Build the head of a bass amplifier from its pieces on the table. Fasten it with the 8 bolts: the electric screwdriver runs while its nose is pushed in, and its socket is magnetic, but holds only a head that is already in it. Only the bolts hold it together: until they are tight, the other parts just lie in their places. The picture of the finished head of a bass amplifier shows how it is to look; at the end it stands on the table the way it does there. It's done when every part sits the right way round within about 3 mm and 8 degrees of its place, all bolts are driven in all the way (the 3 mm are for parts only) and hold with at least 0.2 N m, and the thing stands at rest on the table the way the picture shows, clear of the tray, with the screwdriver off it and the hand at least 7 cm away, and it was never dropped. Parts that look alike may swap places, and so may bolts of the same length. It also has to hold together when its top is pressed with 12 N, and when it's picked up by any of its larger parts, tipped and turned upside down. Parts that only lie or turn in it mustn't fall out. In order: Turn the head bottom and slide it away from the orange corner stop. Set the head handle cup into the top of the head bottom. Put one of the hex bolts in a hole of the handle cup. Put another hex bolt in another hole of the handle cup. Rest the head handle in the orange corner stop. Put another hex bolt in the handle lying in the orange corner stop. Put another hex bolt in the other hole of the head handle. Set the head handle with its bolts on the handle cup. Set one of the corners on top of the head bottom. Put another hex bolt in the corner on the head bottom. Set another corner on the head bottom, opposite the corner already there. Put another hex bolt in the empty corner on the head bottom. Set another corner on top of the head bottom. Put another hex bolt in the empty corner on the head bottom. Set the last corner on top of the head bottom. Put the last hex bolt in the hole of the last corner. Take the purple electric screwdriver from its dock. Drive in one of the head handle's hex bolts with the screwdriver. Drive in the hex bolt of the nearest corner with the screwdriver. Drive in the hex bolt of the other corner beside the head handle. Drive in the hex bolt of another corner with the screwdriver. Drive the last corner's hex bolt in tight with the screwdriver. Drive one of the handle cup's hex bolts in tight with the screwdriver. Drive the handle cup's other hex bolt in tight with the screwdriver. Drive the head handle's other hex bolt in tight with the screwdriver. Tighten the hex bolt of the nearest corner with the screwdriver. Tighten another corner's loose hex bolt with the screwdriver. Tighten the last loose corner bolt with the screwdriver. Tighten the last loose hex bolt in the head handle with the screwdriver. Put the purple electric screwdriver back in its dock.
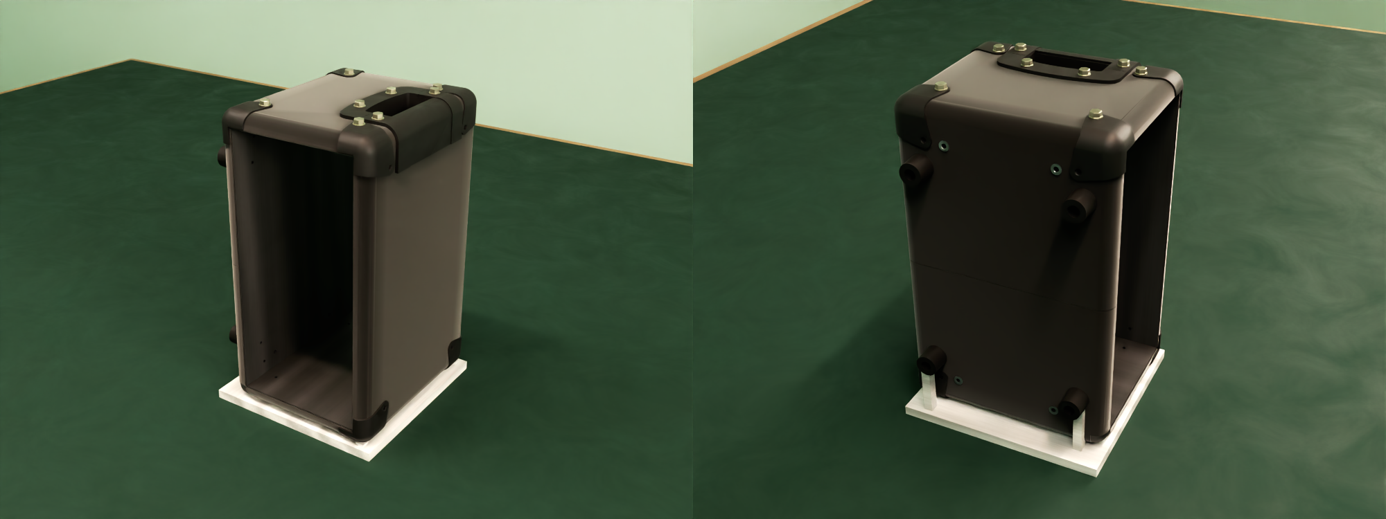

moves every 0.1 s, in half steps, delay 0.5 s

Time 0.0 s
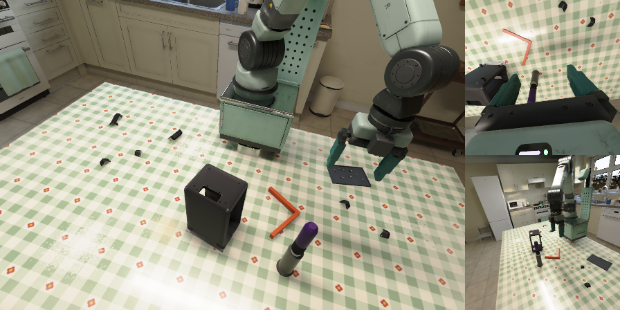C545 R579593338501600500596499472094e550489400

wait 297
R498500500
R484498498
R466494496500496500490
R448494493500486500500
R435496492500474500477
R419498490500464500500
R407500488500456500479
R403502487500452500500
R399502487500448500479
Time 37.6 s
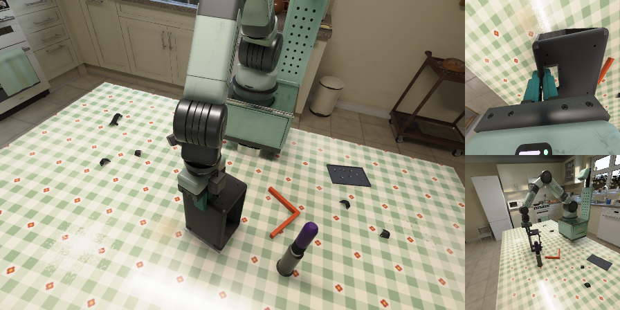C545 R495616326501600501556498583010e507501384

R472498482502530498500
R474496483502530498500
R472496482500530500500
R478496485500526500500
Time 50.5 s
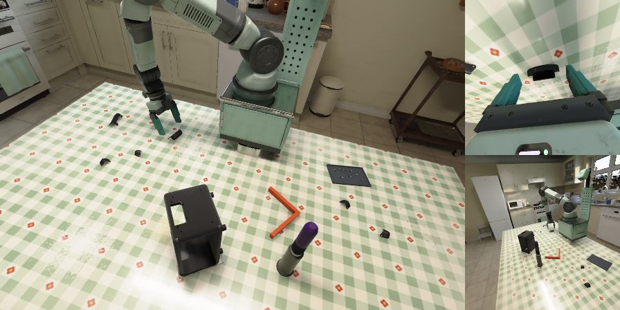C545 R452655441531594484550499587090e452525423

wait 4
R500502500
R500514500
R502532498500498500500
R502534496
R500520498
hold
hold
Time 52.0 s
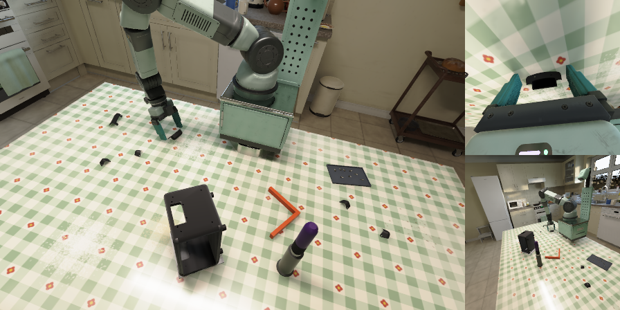C545 R452661441531594484549499587090e449530424

R500500500500500500497
hold
R500500500500500500497
hold
R500500500500500500497
hold
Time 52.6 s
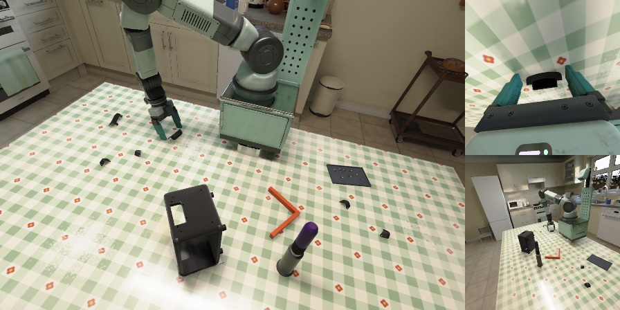C545 R452661440531594484549499587087e449530424

R500500500500500500497
hold
R500500500500500500497
hold
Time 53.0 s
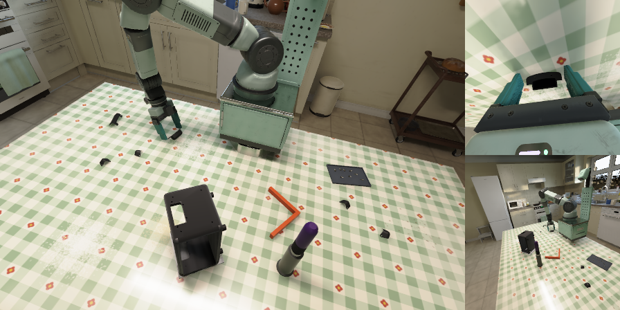C545 R452661440531594484549499587082e449530424

R500500500500500500497
hold
hold
hold
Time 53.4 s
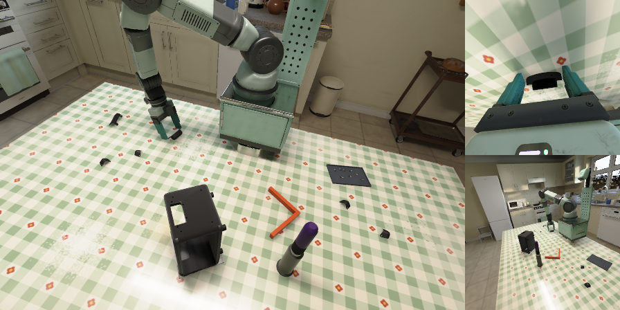C545 R452661440530594484549499587076e449530424

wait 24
R500496500
R497480496500502502500
R491462491499508504500
R484454482499518510500
R477454473498528516500
R469454462497536522500
R464454451493544525500
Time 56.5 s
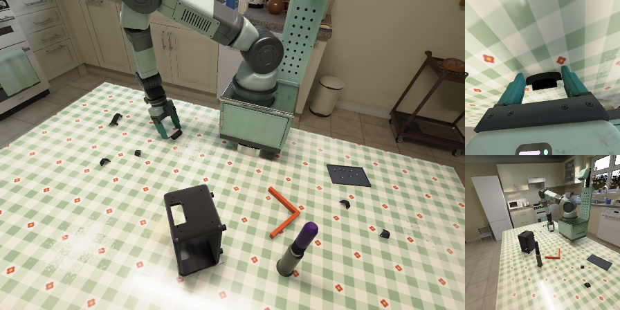C545 R452660440530594484549499587073e449530424

R463454445491548525500
R461454441487552525500
R465458441485550520500
R471462442486548518500
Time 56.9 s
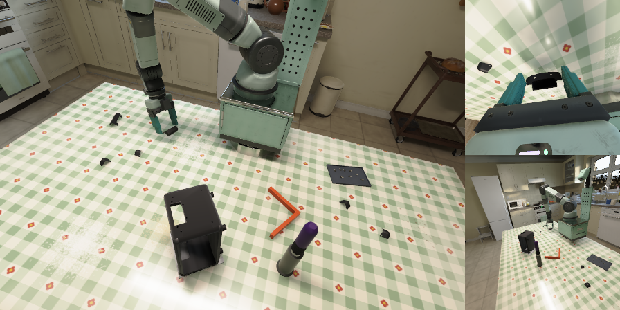C545 R448651436519596479562505578073e455520424

R470464434484550516500
R469466427480554516500
R470466421478556513500
R472464420477556509500
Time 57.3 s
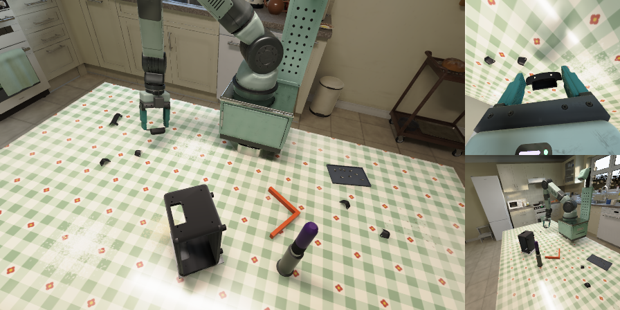C545 R440641424492595470583523550073e463508429

R475460416477556505500
R481458409476558501500
R488460408476556495500
R491462410479552491500
